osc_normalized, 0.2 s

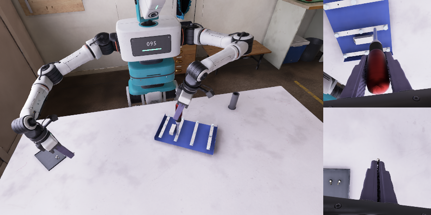R 477 -465 58, -5 29 -95, 78 61 15, 2. L 441 69 191, -14 -24 -96, 87 -49 0, 35. Base. Camera 1037 -87 801, -73 10 -68, 17 98 -4

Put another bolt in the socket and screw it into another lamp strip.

[0.005, 0.300, 0.011, 0.191, 0.052, -0.106, 1.00, -0.002, 0.000, -0.007, 0.000, 0.000, 0.000, 0.62, 0.000, 0.000, 0.000]
